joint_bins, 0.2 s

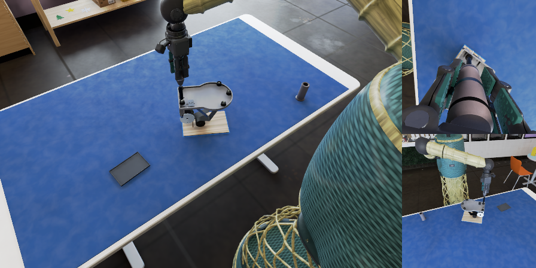R joints 113 -2 70 83 -64 -74 -14, 692 276 363, -1 1 -100, 100 0 -1, 34. Torso joints 730. Base. Camera -41 544 981, 55 -27 -79, -44 -90 0

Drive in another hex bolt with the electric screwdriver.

128 128 128 128 128 128 128 0 128 128 128 128
